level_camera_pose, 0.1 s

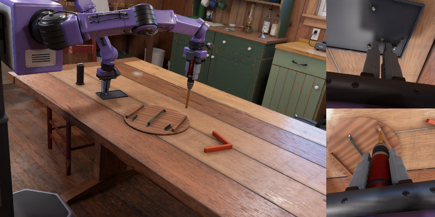R 178 412 1407, 0 100 0, 75 0 -66, 31. L -241 616 1648, -6 99 9, -83 0 -56, 10. Base. Camera 639, 5 38 92, 99 -12 0
R544603602500600500575500434031 L440654662494599509417500444010 B500500500

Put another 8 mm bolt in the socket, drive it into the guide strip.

R544603602500600500575500434000 L440656662
